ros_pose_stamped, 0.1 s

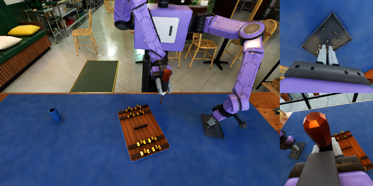R 517 29 229, 84 23 -49, 26 -97 0, 36. L 529 319 30, -17 -10 -98, 51 -86 0, 9. Base. Camera 989 -58 634, -74 -5 -68, -9 100 2
right_pose: {position: {x: 0.5166, y: 0.0291, z: 0.2290}, orientation: {x: -0.856, y: -0.113, z: -0.499, w: 0.067}}
right_gripper: {position: 0.0357}
left_pose: {position: {x: 0.5293, y: 0.3191, z: 0.0297}, orientation: {x: 0.960, y: 0.263, z: -0.093, w: 0.026}}
left_gripper: {position: 0.0090}
base: {forward: 0.0000, left: 0.0000, turn_left: 0.000}

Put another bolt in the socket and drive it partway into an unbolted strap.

right_pose: {position: {x: 0.5160, y: 0.0291, z: 0.2299}, orientation: {x: -0.856, y: -0.113, z: -0.500, w: 0.067}}
right_gripper: {position: 0.0261}
left_pose: {position: {x: 0.5306, y: 0.3207, z: 0.0296}, orientation: {x: 0.960, y: 0.263, z: -0.092, w: 0.025}}
left_gripper: {position: 0.0095}
